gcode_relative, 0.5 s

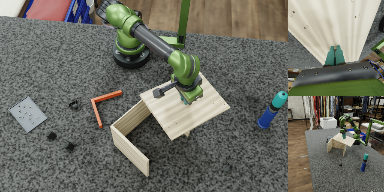R 366 247 260, -17 9 -98, -76 -65 7, 7. Camera 894 192 1108, -52 -8 -85, -13 99 -1

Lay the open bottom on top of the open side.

G91 G1 X40.9 Y-89.1 Z-39.4 A8.7 B2.9 C10.0 S0.0
